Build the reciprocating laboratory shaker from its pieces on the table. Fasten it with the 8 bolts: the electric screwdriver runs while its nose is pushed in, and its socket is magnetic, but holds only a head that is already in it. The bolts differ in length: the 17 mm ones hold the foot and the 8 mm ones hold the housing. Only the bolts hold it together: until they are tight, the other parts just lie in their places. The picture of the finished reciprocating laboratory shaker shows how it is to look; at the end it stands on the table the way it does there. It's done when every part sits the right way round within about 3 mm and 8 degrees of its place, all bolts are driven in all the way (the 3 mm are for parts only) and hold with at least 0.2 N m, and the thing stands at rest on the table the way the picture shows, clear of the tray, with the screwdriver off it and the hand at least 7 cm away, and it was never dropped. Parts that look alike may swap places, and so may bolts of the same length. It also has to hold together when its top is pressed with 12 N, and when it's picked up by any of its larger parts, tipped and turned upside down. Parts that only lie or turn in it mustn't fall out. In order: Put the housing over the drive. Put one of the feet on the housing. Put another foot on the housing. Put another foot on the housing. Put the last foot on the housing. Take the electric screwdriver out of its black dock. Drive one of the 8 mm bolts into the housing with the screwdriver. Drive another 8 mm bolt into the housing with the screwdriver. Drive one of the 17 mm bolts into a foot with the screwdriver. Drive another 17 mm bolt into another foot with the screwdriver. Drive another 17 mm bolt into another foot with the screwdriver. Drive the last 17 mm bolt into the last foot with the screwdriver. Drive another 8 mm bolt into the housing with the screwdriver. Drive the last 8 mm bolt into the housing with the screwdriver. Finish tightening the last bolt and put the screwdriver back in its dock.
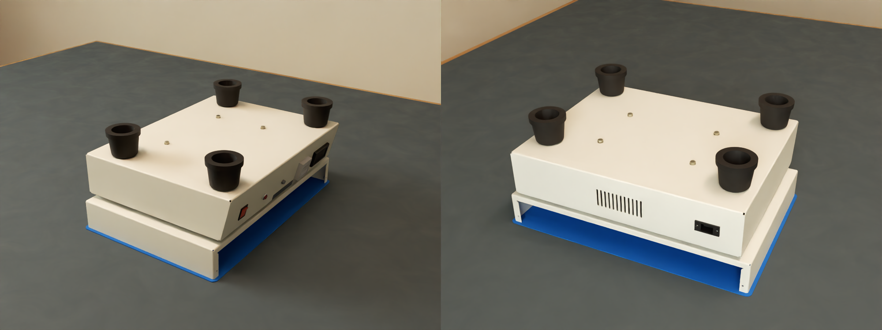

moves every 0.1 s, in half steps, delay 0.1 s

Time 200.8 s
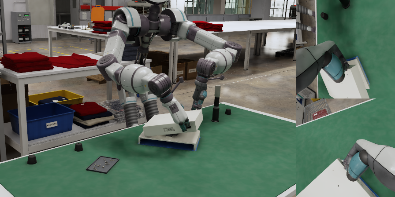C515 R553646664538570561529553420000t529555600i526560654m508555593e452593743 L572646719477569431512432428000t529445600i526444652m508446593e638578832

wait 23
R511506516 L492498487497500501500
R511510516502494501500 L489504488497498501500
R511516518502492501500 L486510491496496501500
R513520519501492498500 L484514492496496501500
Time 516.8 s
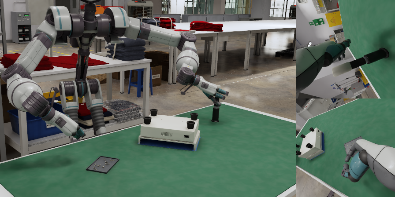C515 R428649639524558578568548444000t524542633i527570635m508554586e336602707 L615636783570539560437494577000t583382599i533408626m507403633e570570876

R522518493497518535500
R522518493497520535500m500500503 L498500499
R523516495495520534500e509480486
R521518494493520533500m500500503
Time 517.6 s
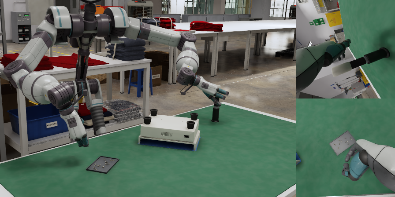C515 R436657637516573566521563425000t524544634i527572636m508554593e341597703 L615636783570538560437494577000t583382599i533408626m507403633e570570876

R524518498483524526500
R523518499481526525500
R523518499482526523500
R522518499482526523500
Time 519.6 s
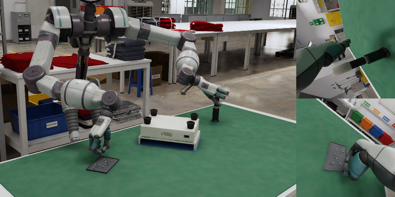C515 R453672633504600497442500419000t524544634i527572636m508554593e362604705 L615636783570538560437494577000t583382599i533408626m507403633e570570876

R500500500
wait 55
L501500503e503492499
L503504510
L508508520499500502500
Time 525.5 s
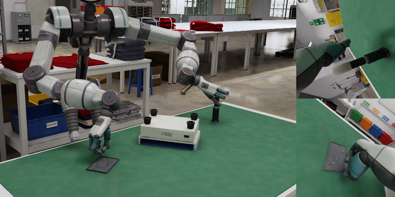C515 R453673633504600497442500419000t524544634i527572636m508554593e362604705 L615636784570538560437494577000t583382599i533408626m507403633e571569876

L513512532499500504500
L516514541499500504500i499507495m500509495
L514516545i499514490m500516489
L514514541i499514490m500515489
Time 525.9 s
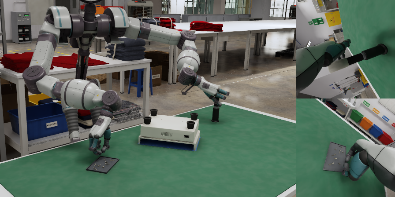C515 R453672633504600497442500419000t524544634i527572636m508554593e362604705 L618639790569540560437494577000t583382599i532412623m507408631e570566883

L509510530i500505496m500513488
L506508521i500496504m500511487
L501506511m500509486
L501502504m500508486
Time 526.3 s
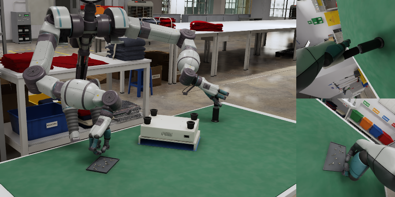C515 R453673633504600497442500419000t524544634i527572636m508554593e362604705 L619641796569540560437494577000t583382599i532418619m507426613e569565886

Lm500509486
Li500503498m500500499
Lm500500499
Lt499500500i500504497m500501498
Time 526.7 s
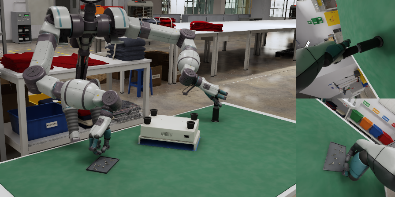C515 R453673633504600497442500419000t524544634i527572636m508554593e362604705 L620641796569540560437493577000t583382599i532417620m507433603e569565886

Li500504496m500501498
Lt498499499i500505496m500501497
Lt496498499i500505496m500501497
Lt495498499i500504496
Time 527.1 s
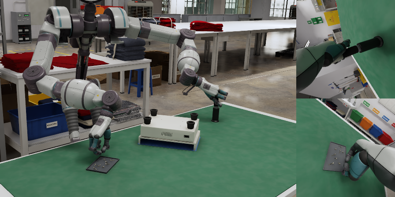C515 R453673633504600497442500419000t524544634i527572636m508554593e362604705 L620641796569540560437493577000t581381598i532423616m507433602e569565886

Lt495498499i500503497m500502496
Lt495498499i500503497
Lt495498499i500503497
Lt496498499i500503497m500501496
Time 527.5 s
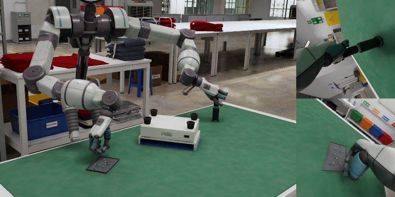C515 R453673633504600497442500419000t524544634i527572636m508554593e362604705 L620641796569540560437493577000t575378597i532427612m507434601e569565886

Lt497499499i500503497m500501496
Li500503497
Lm500501496
Li500503497
Lm500501496
Li500503497
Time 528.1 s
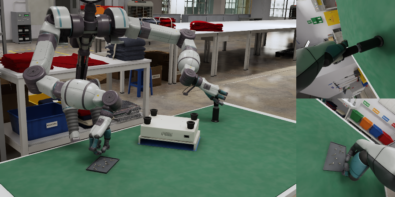C515 R453673633504600497442500419000t524544634i527572636m508554593e362604705 L620641796569540560436493577000t571377596i532430609m507435599e569565886

Lm500501496
hold
Li499502497m500501496
Li499502497
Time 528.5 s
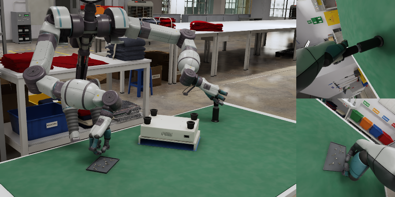C515 R453673633504600497442500419000t524544634i527572636m508554593e362604705 L620641796569540560436493577000t571377596i533431609m507436598e569565886

Lm500501496
Li501502497
Li501502497m500501496
Li500502497
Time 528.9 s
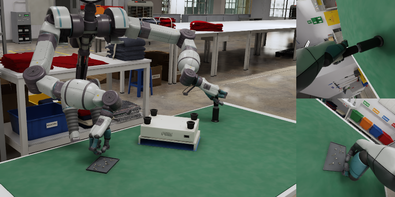C515 R453673633504600497442500419000t524544634i527572636m508554593e362604705 L620641796569540560436493577000t571377596i532432608m507437597e569565886

hold
Lt501500500i499502497m500501496
Lt504501501
Lt508503502
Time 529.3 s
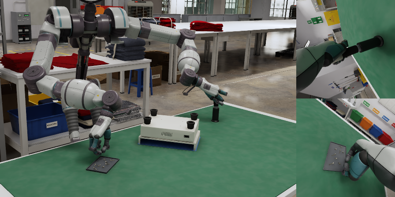C515 R453673633504600497442500419000t524544634i527572636m508554593e362604705 L620641796569540561436493577000t573377596i532433608m507438597e569565886

Lt510504502i500502497m500501496
Lt508504502
hold
Li500502496m500501496
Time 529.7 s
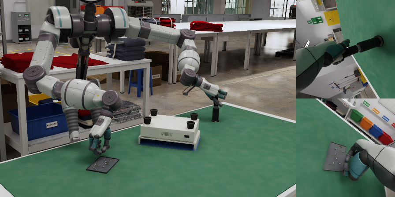C515 R453673633504600497442500419000t524544634i527572636m508554593e362604705 L620641796569540561436493577000t582381598i532434607m507438597e569565886

hold
hold
Li500502496m500501496
hold
